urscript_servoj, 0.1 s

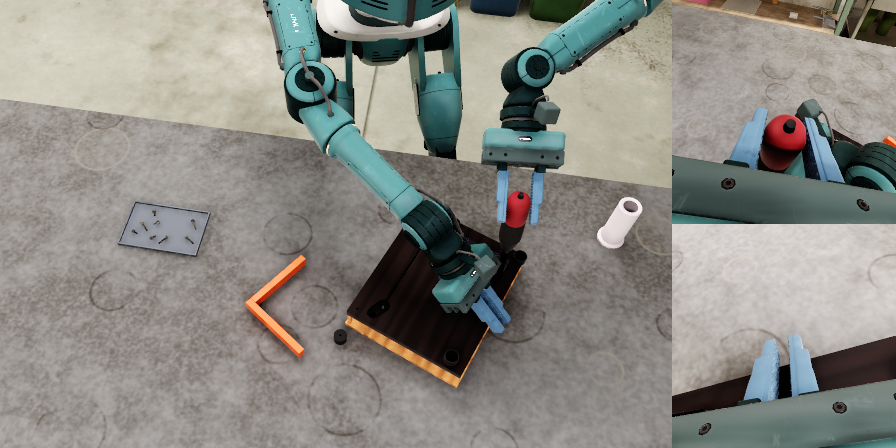R joints 80 -2 -88 34 -83 35 -21, 716 73 814, 52 55 -65, 74 -67 3, 12. L joints 118 28 -113 96 -127 49 73, 642 77 1012, 85 -16 -49, -23 -97 -8, 34. Torso joints 263. Base. Camera 1154 -239 1830, -54 6 -84, 10 100 0
servoj([1.4013, -0.0297, -1.5341, 0.5874, -1.4517, 0.6106, -0.3632]) # right
rq_move(228) # right
servoj([2.0609, 0.4857, -1.9786, 1.6737, -2.2126, 0.8597, 1.2823]) # left
rq_move(177) # left
set_torso([0.263])
set_base([0.000, 0.000, 0.0000])

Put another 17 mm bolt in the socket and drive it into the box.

servoj([1.3987, -0.0182, -1.5468, 0.5967, -1.4556, 0.6362, -0.3398]) # right
rq_move(230) # right
servoj([2.0601, 0.4791, -1.9819, 1.6641, -2.2116, 0.8619, 1.2752]) # left
rq_move(233) # left
set_base([0.000, 0.000, -0.0003])
